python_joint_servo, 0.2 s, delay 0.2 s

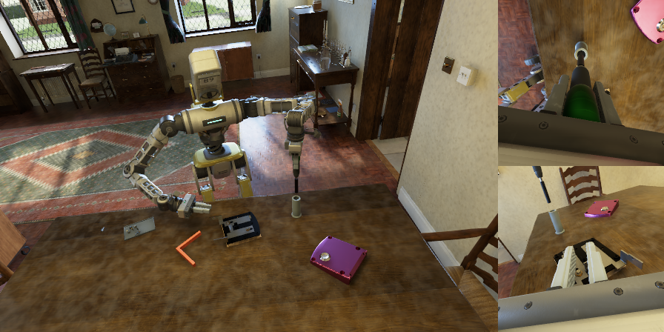R joints 3 53 -28 106 -45 33 -93, 425 -140 140, 45 88 -13, 89 -45 1, 17. L joints 101 47 -85 86 -84 103 -80, 489 266 305, 0 1 -100, 87 -50 -1, 35. Torso joints 412. Base. Camera 1386 -146 987, -80 18 -57, 29 95 -11
right.servo_j([0.058, 0.917, -0.481, 1.856, -0.782, 0.579, -1.631])
right.gripper.move(0.017)
left.servo_j([1.756, 0.827, -1.489, 1.504, -1.461, 1.806, -1.403])
left.gripper.move(0.035)
torso.move(0.412)
base.move(0.000, 0.000, 0.000)

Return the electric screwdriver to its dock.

left.servo_j([1.744, 0.828, -1.494, 1.513, -1.472, 1.794, -1.398])
left.gripper.move(0.000)
